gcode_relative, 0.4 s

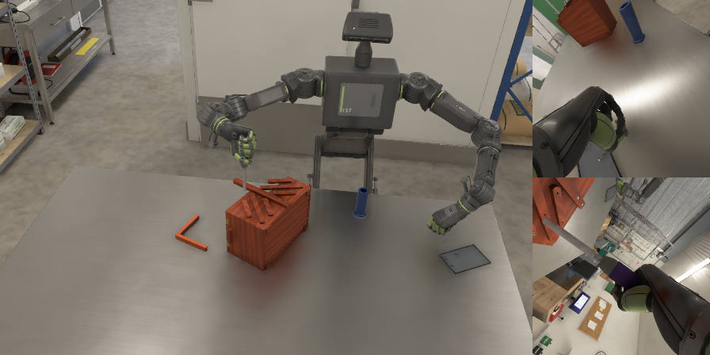R 651 -394 1169, 98 16 -13, -18 98 -10, 0, tips 35 63 103, 20 37 69, 5 36 68, -9 33 63, -22 37 55. L 504 288 790, -4 3 -100, -14 99 3, 0, tips 18 -41 105, 19 -53 107, 7 -45 63, -10 -43 56, -22 -42 51. Base. Camera 1960 -254 2090, -80 -5 -60, -7 100 1

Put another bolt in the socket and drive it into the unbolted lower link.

T1 M100 (index) -0.2 -0.9 -0.9
T1 M100 (middle) 1.4 0.0 0.1
T2 G91 G1 X-14.7 Y-5.2 Z-1.7 A-0.9 B2.1 C-24.1 S0.4
